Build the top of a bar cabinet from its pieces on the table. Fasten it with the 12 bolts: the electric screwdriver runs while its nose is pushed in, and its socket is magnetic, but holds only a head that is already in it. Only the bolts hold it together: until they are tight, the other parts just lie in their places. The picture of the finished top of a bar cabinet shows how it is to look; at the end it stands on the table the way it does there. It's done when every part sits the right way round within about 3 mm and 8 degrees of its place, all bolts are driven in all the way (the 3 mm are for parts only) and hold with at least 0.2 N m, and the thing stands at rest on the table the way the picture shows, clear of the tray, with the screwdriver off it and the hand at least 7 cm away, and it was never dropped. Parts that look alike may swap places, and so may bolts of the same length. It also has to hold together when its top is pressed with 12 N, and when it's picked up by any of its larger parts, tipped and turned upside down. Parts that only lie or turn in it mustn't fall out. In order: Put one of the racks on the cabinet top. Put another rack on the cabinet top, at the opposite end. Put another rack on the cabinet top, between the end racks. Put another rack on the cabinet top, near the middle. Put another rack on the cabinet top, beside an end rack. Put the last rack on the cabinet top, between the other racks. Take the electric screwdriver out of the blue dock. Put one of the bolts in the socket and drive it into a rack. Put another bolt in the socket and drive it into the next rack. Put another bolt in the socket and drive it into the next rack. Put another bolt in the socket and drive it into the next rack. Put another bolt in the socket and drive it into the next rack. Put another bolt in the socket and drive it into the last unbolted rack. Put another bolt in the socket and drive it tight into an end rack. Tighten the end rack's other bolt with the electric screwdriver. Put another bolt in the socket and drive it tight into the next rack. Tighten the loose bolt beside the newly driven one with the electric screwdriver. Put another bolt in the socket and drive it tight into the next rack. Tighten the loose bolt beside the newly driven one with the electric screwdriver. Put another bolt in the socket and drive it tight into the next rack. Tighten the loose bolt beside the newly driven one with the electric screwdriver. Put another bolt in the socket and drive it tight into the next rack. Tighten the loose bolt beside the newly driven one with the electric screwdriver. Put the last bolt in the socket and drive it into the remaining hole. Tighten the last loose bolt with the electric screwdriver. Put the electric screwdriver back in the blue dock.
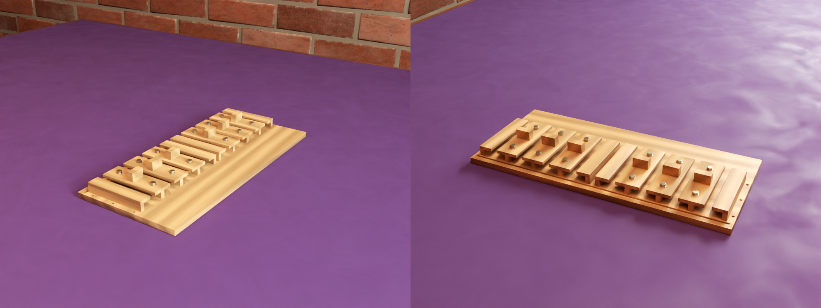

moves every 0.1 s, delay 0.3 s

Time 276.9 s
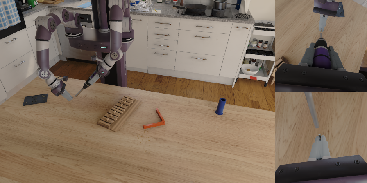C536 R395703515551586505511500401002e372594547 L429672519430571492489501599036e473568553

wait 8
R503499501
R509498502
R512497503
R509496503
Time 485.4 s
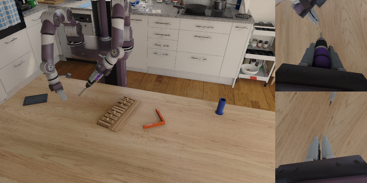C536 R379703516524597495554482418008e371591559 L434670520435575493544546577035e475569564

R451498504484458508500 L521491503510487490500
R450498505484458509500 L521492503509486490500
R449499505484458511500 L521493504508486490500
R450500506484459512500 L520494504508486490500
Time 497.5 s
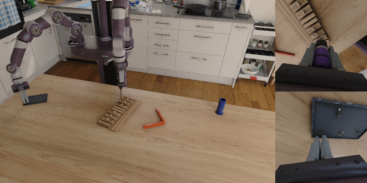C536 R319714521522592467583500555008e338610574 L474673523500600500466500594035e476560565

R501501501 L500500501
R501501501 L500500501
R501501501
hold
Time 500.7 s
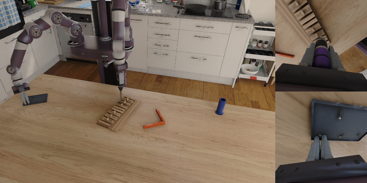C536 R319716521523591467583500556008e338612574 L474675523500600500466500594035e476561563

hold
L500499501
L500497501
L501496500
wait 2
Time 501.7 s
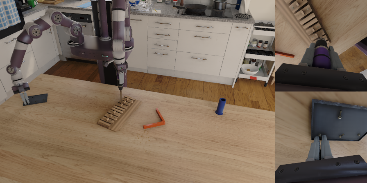C536 R319716521523591467583500556008e338612574 L474675523500600500466500594035e476561563

hold
hold
hold
hold
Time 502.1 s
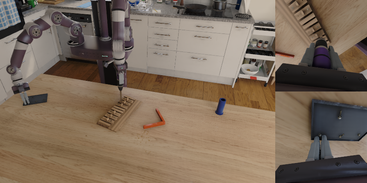C536 R319716521523591467583500556008e338612574 L474675523500600500466500594035e476561563

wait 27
R500498501500500500493 L501500501
L501502501
L501504501
L501505501
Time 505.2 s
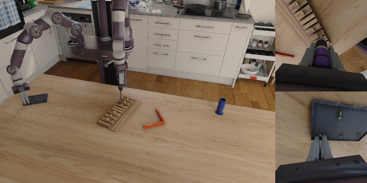C536 R319716521523591467583500556005e338612574 L474675523500600500466500594035e476561563

R501497500 L501505501
R502491500
R504484500500501500500
R510477499501504498500
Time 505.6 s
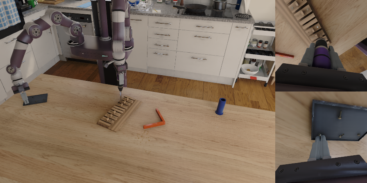C536 R319716521523591467583500556002e338611574 L474676523500600499466501594035e476561562

R521477499503508494500
R537484499505514489500 L501504501
R550492499507519486500
R555497498509521484500
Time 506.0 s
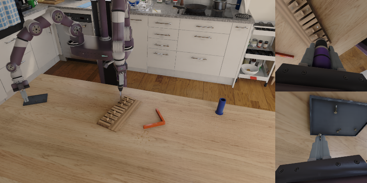C536 R321709521523591466585498552002e341604574 L474676523500600499466501594035e476561562

R557497497510522483500
R559497497510523483500
R560497497511523484500
R558497496512522484500 L501504501
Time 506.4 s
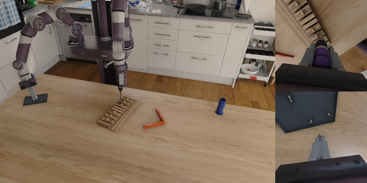C536 R342706520532589469594475525002e349599571 L474676523500600500466500594035e476562562

R557498496512521484500
R557498495513521484500
R557497495513522484500 L501504501
R557496495514522484500
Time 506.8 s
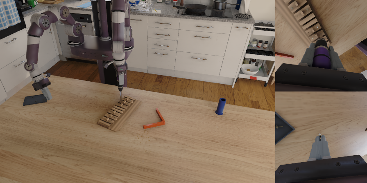C536 R366705518542586471588454488002e359597567 L474677523500600500466500594035e476562562

R557496495514521484500
R557496495515520484500
R557496495516520485500 L501504501
R557496496517520485500
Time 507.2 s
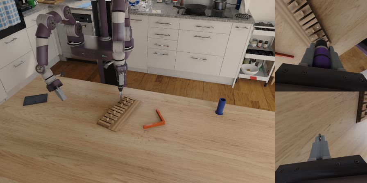C536 R390705516551582473567442453002e370597563 L474677523500600500466500594035e476562562

R557496495517519485500
R557496493517519485500 L501504502
R556495492518519485500
R555496492519518486500
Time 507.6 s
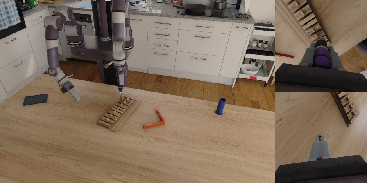C536 R414703514560576476537447424002e382598559 L474677523500600500466500594035e476562561

R554497493519518486500
R553497492519517486500
R551498492519516487500
R547501493518514488500
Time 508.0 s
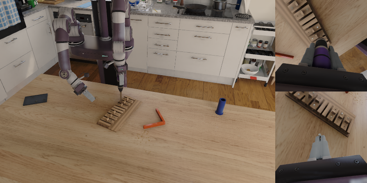C536 R437702511569569479505466406002e395602555 L474677523500600500465500594035e476562562

R540506494514511490500 L500504501
R529513495508507494500
R519517496503504497500
R510517498501502499500 L501504502
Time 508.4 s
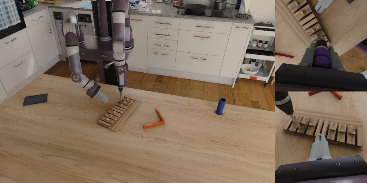C536 R458703508576562481480494402002e405609553 L474677523499600500465500594035e476562562

R504514499
R500510499
R498507500
R497506501
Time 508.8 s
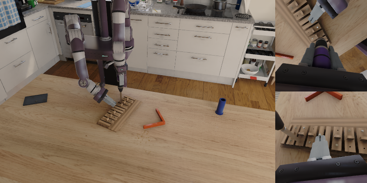C536 R465709506577561480475500403002e408617552 L474677523499600500465500594035e476562561

R497507501
hold
hold
L500503501501500499500
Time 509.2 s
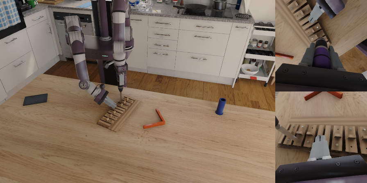C536 R465711506578559480475499403002e408618552 L474677523499600499464501593035e476562561

hold
hold
hold
hold
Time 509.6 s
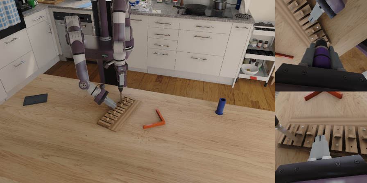C536 R465711506578559480475500403002e408618552 L474677523499600499465501594035e476562561

hold
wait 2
L501499500
L501493500
L505486499501498499500
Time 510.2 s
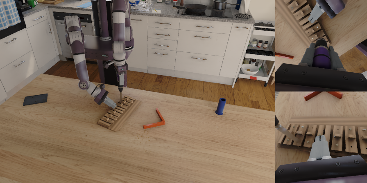C536 R465711506578559480475500403002e408618552 L474677523499600499465501594035e476562561

L509480498500496499500
L513479497500495499500
L516482496500494499500
L517487494500494500500
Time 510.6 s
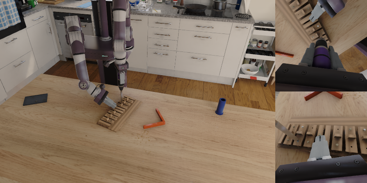C536 R465711506578559480476500403002e408618552 L476672523499600500463500593035e477560564

L516491495500495500500
L513496496500496499500
L509499497
L504499498500499500500
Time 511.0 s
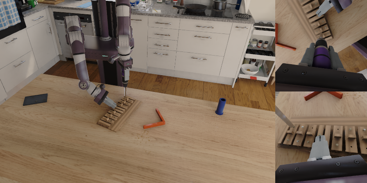C536 R465711506578559480476500403002e408618552 L483667521499600500455500589035e480558567

hold
hold
hold
hold
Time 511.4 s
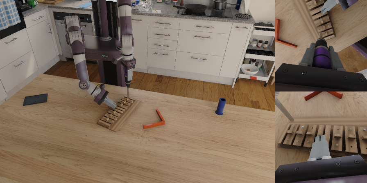C536 R465711506578559480476500403002e408618552 L486667520500600500453500588035e481558566

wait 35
L499500500
L498503498
L497507496
L497511493
L496514492
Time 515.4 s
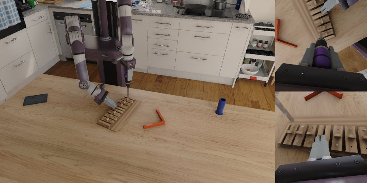C536 R465711506578559480476500403002e408618552 L486668520500600500453500588035e481559565

L497511493
L498507496
L499503498
L499501500
